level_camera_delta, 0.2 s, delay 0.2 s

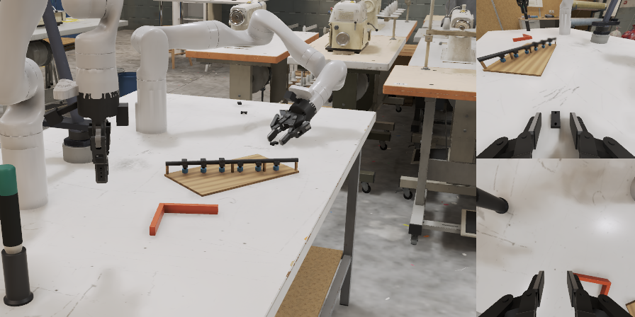R -250 394 1141, 0 100 -1, -15 1 99, 34. L 132 544 1879, -61 50 -61, -71 0 70, 42. Camera 1326, 0 31 95, 100 -1 0

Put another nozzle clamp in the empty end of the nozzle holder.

R500500500 L501496500501501499500
